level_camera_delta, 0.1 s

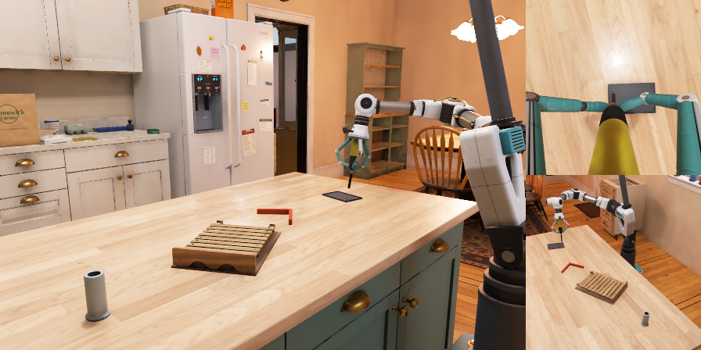R 361 334 1645, -19 97 -13, -4 13 99, 19, tips 0 -16 166, 14 9 166, -14 9 166. Base. Camera 446, 0 20 98, 100 1 0

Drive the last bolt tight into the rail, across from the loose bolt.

R512490507479527516485t500516489i471485476m526488480 B500500500
